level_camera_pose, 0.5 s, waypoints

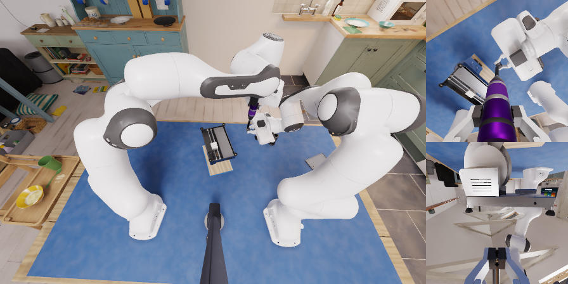R 204 677 532, -99 8 -14, 14 0 -99, 2. L 192 492 533, 1 100 -1, 89 -1 -45, 37. Camera 901, 0 83 55, 100 0 0
R551669383401508486514500401002 L548623383501600499589499455037

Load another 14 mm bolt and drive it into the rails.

R551669383401508486514500401006 L548624383501600500589499455000
